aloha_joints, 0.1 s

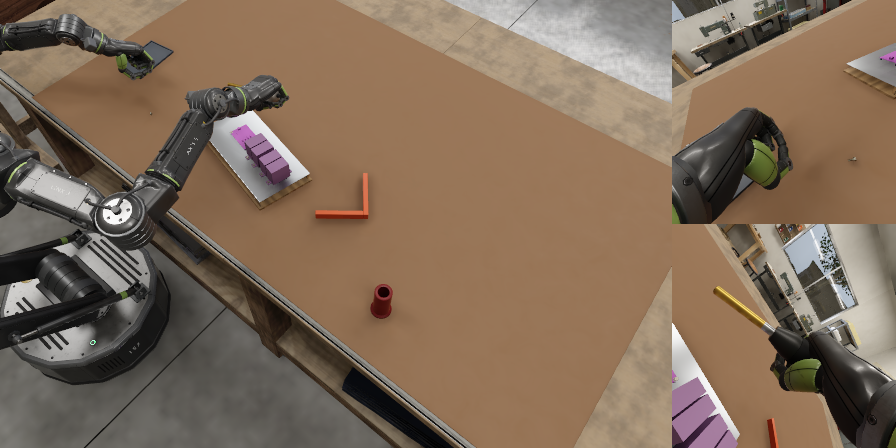R joints 71 77 -63 96 56 -42 13, 586 -476 954, 43 -26 -86, 90 21 38, 0, tips 35 63 103, 20 36 70, 6 35 70, -9 31 64, -22 31 61. L joints 54 32 -61 103 44 -61 54, 527 26 807, -1 -36 -93, -96 25 -8, 0, tips 18 -41 103, 20 -53 104, 6 -44 70, -10 -40 62, -21 -39 56. Torso joints 311. Base. Camera -36 -1171 1863, 42 35 -84, 64 -77 0
[0.950, 0.567, -1.057, 1.805, 0.771, -1.071, 0.942, 0.00, 0.018, -0.041, 0.103, 0.020, -0.053, 0.104, 0.006, -0.044, 0.070, -0.010, -0.040, 0.062, -0.021, -0.039, 0.056, 1.231, 1.351, -1.099, 1.670, 0.977, -0.731, 0.219, 0.00, 0.035, 0.063, 0.103, 0.020, 0.036, 0.070, 0.006, 0.035, 0.070, -0.009, 0.031, 0.064, -0.022, 0.031, 0.061, 0.311, 0.000, 0.000, 0.000]

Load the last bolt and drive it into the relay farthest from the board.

[0.979, 0.479, -1.122, 1.838, 0.725, -1.167, 0.933, 0.00, 0.017, -0.035, 0.106, 0.018, -0.059, 0.108, 0.006, -0.043, 0.074, -0.010, -0.041, 0.065, -0.021, -0.039, 0.058, 1.234, 1.350, -1.098, 1.669, 0.985, -0.737, 0.215, 0.00, 0.034, 0.065, 0.102, 0.021, 0.044, 0.056, 0.005, 0.043, 0.059, -0.011, 0.041, 0.054, -0.020, 0.041, 0.051, 0.311, 0.000, 0.000, 0.000]
